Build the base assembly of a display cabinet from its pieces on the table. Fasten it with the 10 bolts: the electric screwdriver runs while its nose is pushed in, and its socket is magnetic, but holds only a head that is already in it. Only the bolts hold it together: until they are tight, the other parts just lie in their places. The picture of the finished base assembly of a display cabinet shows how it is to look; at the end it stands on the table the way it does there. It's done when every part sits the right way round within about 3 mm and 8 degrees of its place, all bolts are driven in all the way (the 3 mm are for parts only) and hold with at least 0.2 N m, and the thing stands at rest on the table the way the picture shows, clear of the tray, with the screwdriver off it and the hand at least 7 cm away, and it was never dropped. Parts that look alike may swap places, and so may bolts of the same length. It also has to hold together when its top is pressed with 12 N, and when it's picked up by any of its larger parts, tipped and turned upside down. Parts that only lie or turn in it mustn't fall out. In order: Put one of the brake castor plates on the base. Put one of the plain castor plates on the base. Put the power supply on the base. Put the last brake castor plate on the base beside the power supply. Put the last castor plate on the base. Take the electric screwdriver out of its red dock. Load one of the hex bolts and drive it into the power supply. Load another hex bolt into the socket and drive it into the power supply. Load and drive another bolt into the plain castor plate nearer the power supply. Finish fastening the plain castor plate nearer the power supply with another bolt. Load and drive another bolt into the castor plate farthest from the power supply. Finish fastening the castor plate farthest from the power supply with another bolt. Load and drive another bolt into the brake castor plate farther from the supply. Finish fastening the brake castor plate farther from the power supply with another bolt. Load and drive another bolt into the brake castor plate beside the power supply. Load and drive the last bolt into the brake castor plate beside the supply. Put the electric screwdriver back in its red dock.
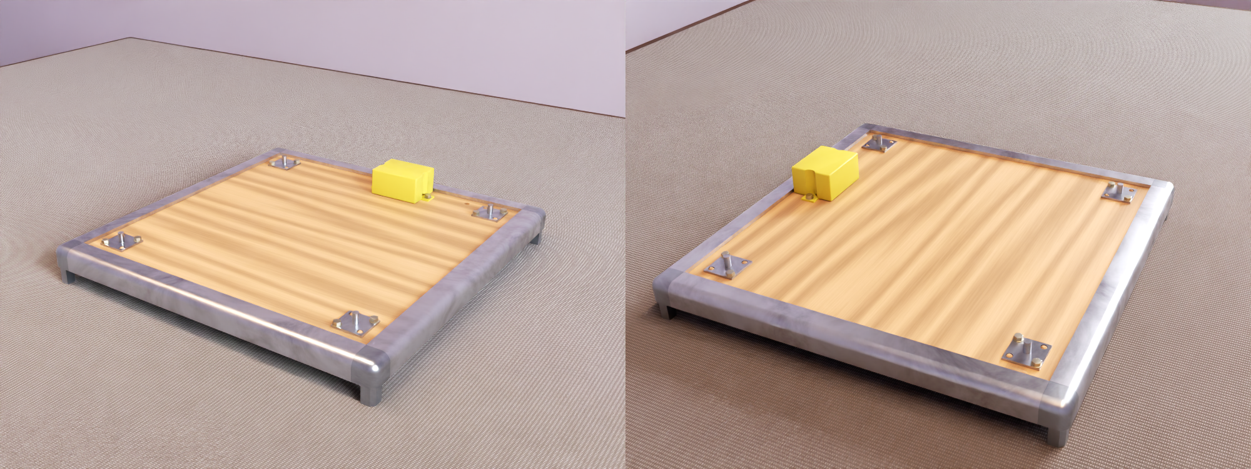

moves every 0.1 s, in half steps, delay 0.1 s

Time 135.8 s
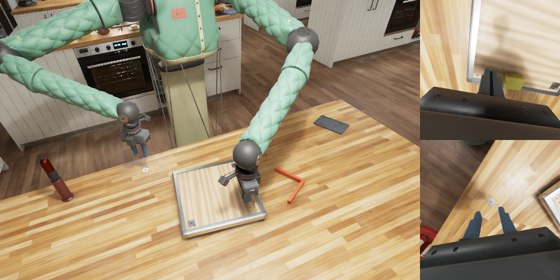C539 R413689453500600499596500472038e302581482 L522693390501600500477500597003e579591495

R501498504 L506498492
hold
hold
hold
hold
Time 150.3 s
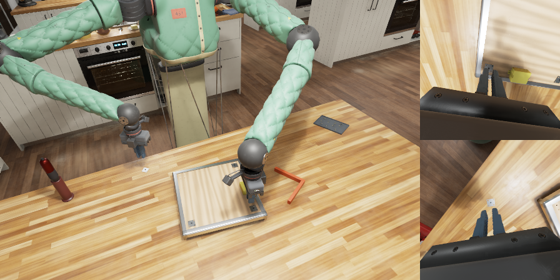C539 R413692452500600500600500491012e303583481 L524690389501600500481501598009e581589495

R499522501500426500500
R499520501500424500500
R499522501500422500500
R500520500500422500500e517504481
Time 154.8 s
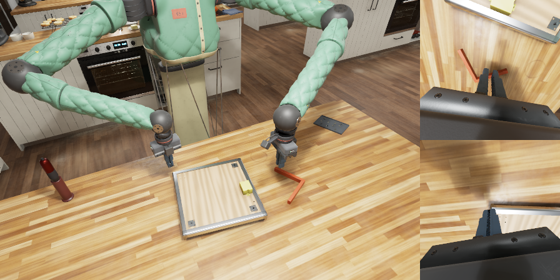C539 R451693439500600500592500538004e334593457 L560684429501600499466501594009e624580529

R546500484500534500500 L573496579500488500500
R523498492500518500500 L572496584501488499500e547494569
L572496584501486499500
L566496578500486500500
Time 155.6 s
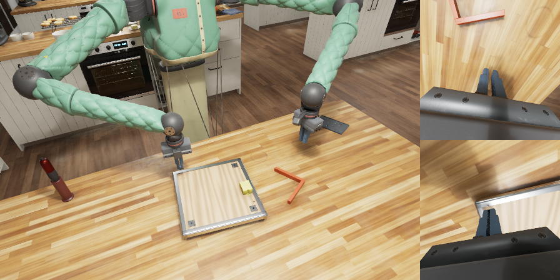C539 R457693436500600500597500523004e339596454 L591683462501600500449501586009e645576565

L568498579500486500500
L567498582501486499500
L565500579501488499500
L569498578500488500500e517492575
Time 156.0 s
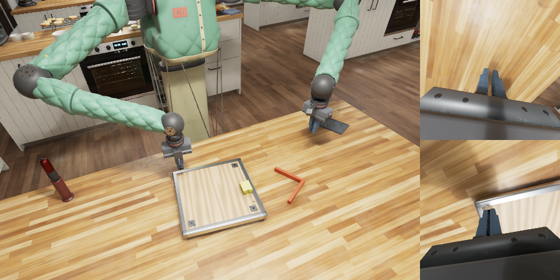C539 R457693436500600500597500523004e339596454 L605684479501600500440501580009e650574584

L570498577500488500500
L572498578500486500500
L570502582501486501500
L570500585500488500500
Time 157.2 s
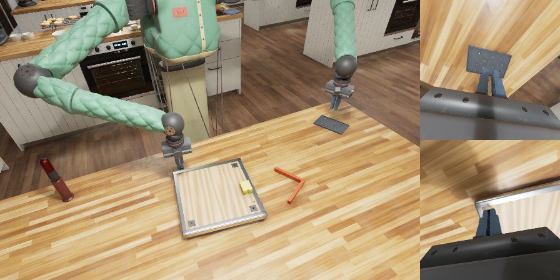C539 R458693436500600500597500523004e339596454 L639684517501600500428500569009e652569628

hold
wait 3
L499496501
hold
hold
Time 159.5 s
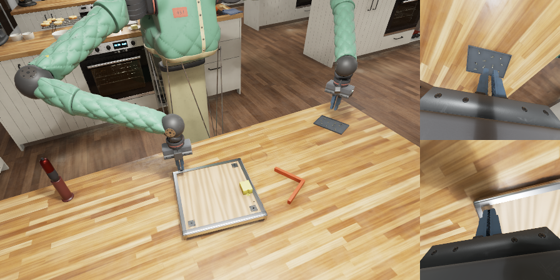C539 R458697435501600500598499522004e341598454 L639684517501600501428500569009e652569628

R500530489500502500500
R499516496
R499504501
hold
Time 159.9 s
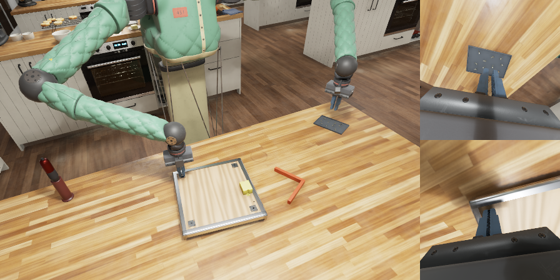C539 R458701433500600500598500521004e342600454 L639684517501600501428500569009e652569628

R499498501
hold
hold
hold
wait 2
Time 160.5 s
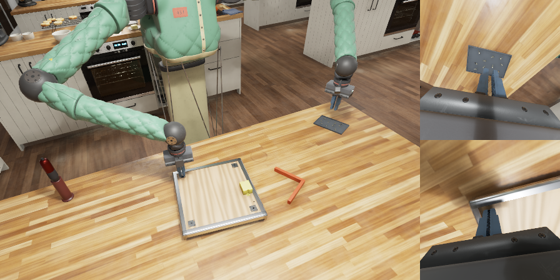C539 R458701433500600500598500521004e342600454 L639684517501600501428500569009e652569628

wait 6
R497500500
R497502500
R497504500
R499504501
R499504501e511502492
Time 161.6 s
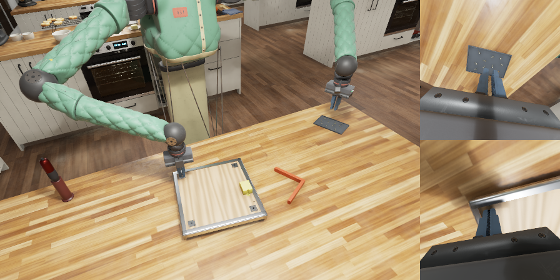C539 R458702433500600500598500521004e342600454 L639684517501600501428500569009e652569628

Le503498483
hold
hold
hold
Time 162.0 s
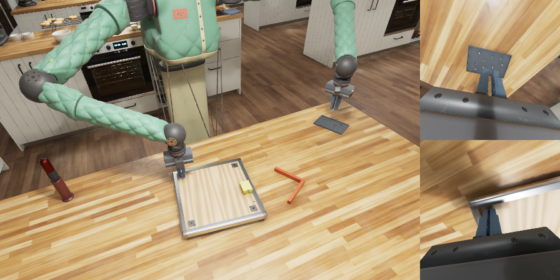C539 R458702433500600500598500521004e342600453 L639684517501600501428500569009e653568628

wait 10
R500500500499500499514
R500500500499500499506
hold
hold
R499496501
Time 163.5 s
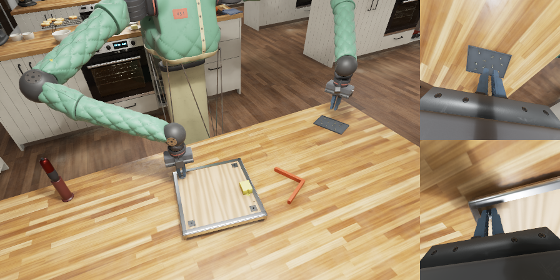C539 R458702433501600500598499521009e342600453 L639684517501600501428500569009e653568628

R499488501
R497472503
R496454504
R497446508
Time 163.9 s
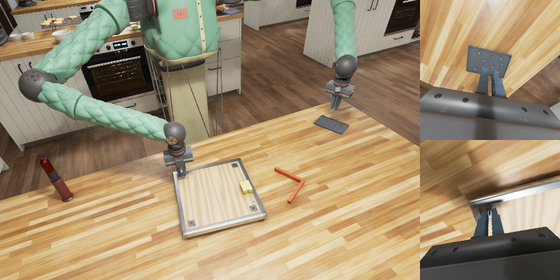C539 R459699433501600499598499521009e341598453 L639684517501600501428500569009e653568628

R494450511e499478496
R496462510
hold
hold
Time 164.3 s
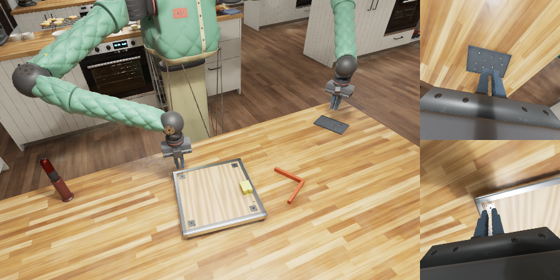C539 R458690434501600499598499521009e339594453 L639684517501600501428500569009e653567628

hold
R497498503
hold
hold
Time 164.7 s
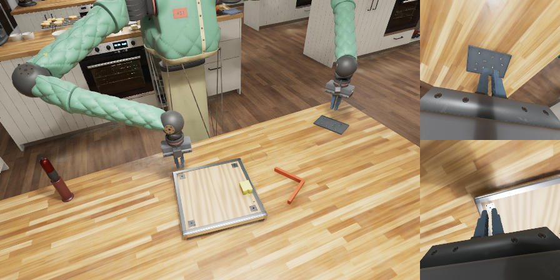C539 R458690435501600499598499521009e339594453 L639684517501600501428500569009e653567628

hold
hold
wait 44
R499496501500500500540
R497484500500500500540
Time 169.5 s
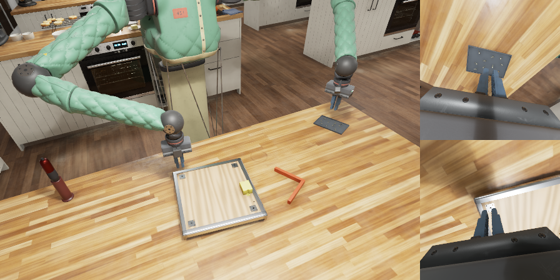C539 R458690435501600499598499521009e339594453 L639684517501600501428500569009e653567628

R494470500500500500540
R475450497500502500530
R453434492500504500500
R437424489500508500500
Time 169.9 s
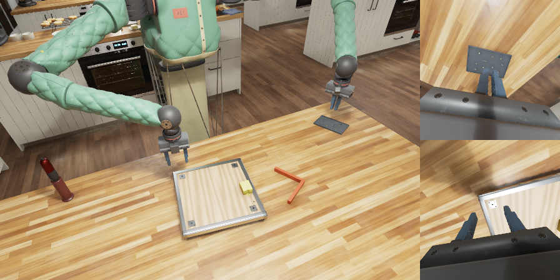C539 R453681434501600499598500520060e333590456 L639684517501600501428500569009e653567628

R427424490500512500500
R422424491500516500500e440454533
R424424490501520499500
R425426488501522501500
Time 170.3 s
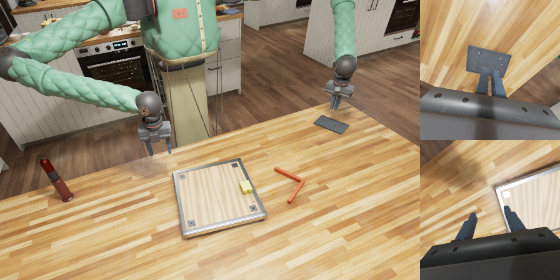C539 R438665431501600499600499509060e319580464 L639684517501600501428500569009e653568628

R425428488501522501500
R420428488500522500500
R415432490500522500500
R411440488500524500500e449464551
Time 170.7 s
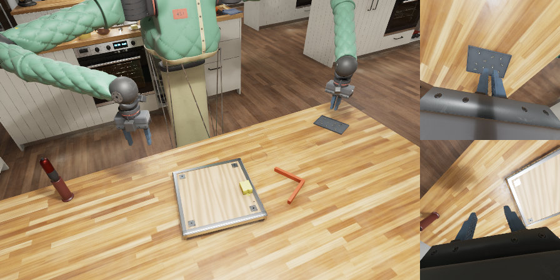C539 R422650429501600499600499493060e306572475 L639684517501600501428500569009e653568628

R406448485500524500500
R400460482501522501500
R397470485501522501500
R394480485500524500500
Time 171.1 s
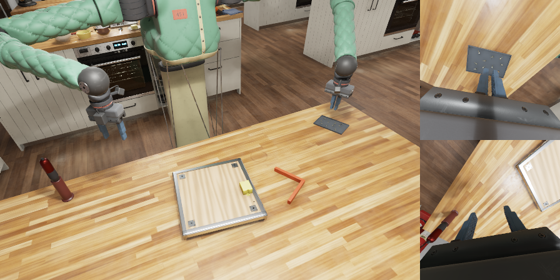C539 R401641425500600500597500476060e294566490 L639684517501600501428500569009e653568628

R394490488500522500500
R393500486500522500500e468480556
R397504485500522500500
R397506485500524500500
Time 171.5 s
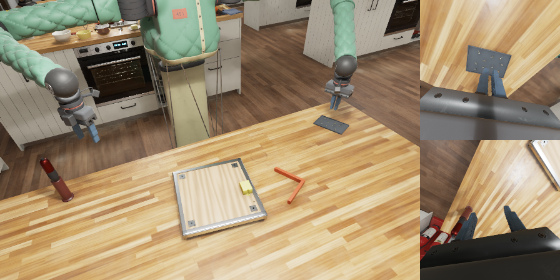C539 R379641422501600500592499460060e285562504 L639684517501600501428500569009e653567627

R398508486500524500500
R398506486500522500500
R394506485500520500500
R397506485500518500500
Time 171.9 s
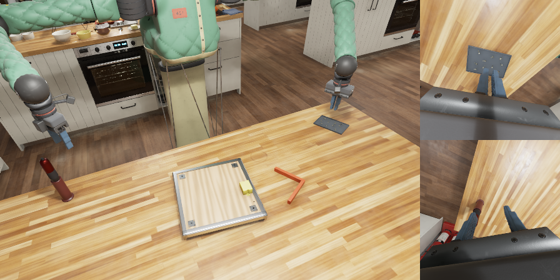C539 R358643418501600500584499446060e280559515 L639684517501600501428500569009e653568627

R398504486499516501500
R418502490499510501500
R444502493500506500500
R469500496
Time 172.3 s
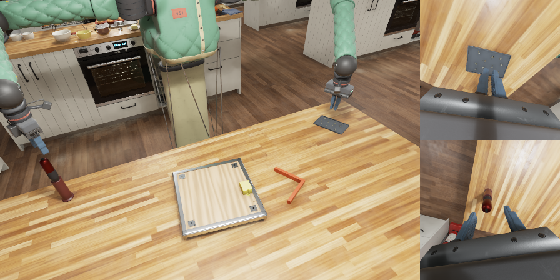C539 R340644416501600500579499439060e278556521 L639684517501600501428500569009e653568627

hold
hold
hold
hold
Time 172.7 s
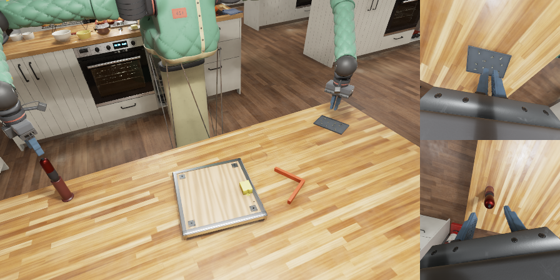C539 R339645415501600500579499438060e278556522 L639684517501600501428500569009e653568627

hold
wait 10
R500500503500500500490
R500516503
R499538501499500501500
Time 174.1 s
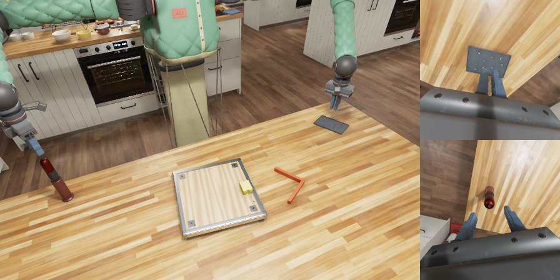C539 R339645415501600500579499438050e278556521 L639684517501600501428500569009e653568627

R499564501
R497584503500500503500
R497586503
R498576504
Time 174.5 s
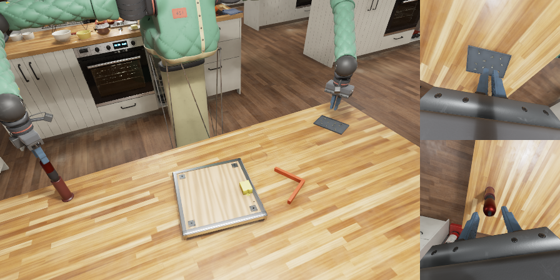C539 R338660415500600500579500438050e280559516 L639684517501600501428500569009e653568627

R501558504 L500498503
R500538503
R500520503
hold
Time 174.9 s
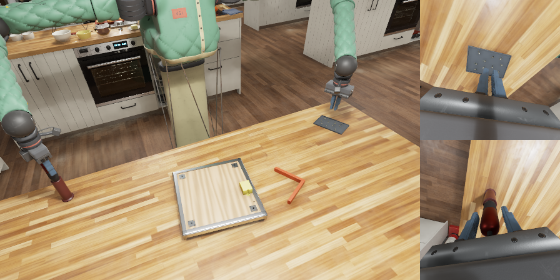C539 R338672415500600500579500438050e281560513 L639684517501600501428500569009e653568627

hold
R501494501500500500460
R501496501500500500460
R501496501500500500460
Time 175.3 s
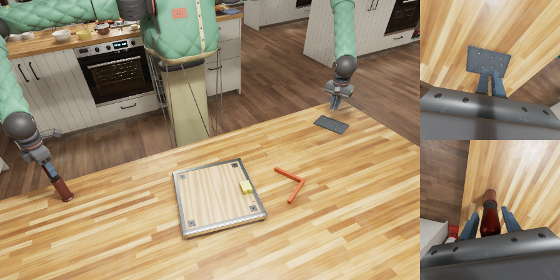C539 R338672415500600500579500438050e281560513 L639684517501600501428500569009e653568627

hold
R499496501500500500468
hold
hold
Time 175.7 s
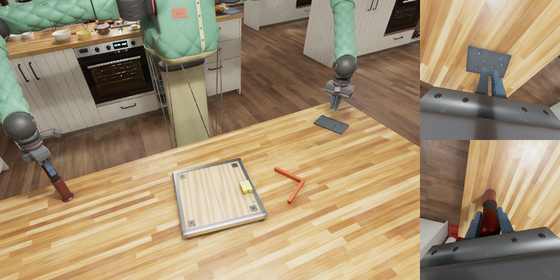C539 R339672415500600500579500438033e281560513 L639684517501600501428500569009e653568627

hold
hold
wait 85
R500482503 L500506506
R500454503 L500522508500502500500
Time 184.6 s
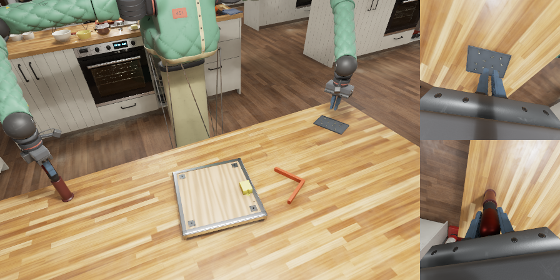C539 R338672415500600500579500438033e281560513 L639684517501600501428500569009e653568627

R501422501 L498544516500506500500
R501398501e491496522 L499562523500508500500
R503386503 L502568526499508499500e500520480
R504386504500498500500e492496521 L504554521499506499500
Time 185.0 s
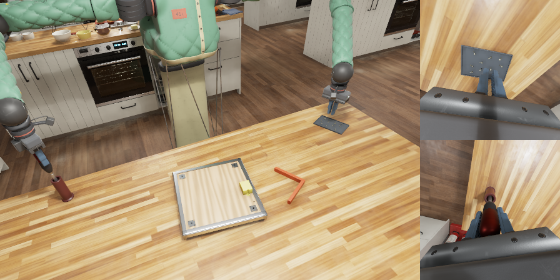C539 R338653415500600500579500438033e279558520 L639696521501600501432500573009e653572626

R518398507500492500500 L503532511499504501500e500506480
R552424517500486500500e502508493 L501518507
R583440520500482500500 Le502498487
R600468526500476500500
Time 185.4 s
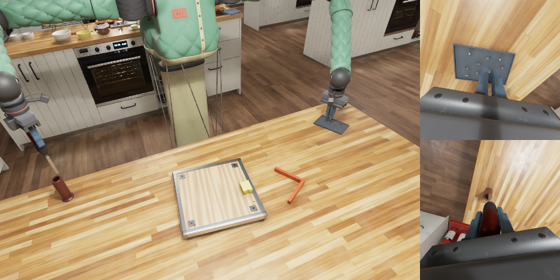C539 R348636418500600500584500446033e278557521 L639702523501600500433500574009e653573625

R603480526500468500500
R604494531501462499500
R604500533501456499500
R605498532500452500500e528512437
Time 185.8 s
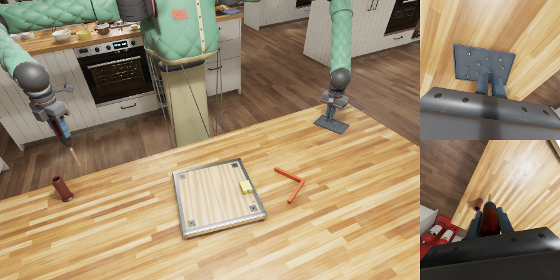C539 R370635424500600500595500470033e282560512 L639701522501600500433500574009e653572624

R607494531500448500500 Le499502490
R607492531501448499500
R605494532501448499500
R603494529499448499500e543522426
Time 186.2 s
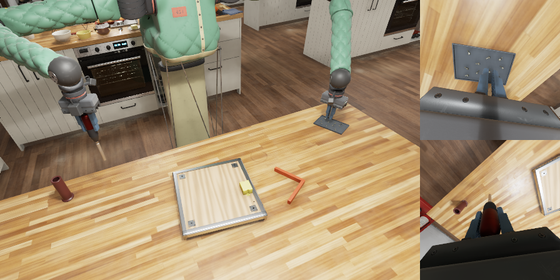C539 R392634430500600500600500508033e288563499 L639701522501600500433500574009e653572624

R603494529499448499500
R600492529500450500500
R600494532501450499500e561518416
R601494531501448499500 Le500504489
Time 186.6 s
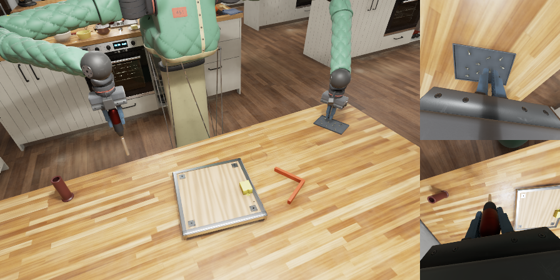C539 R414634436500600500590500543033e298567484 L639701522501600500433500574009e652573625

R605492529500444500500e574516413
R607492528500446500500
R601506531501450499500
R604496528500448497500
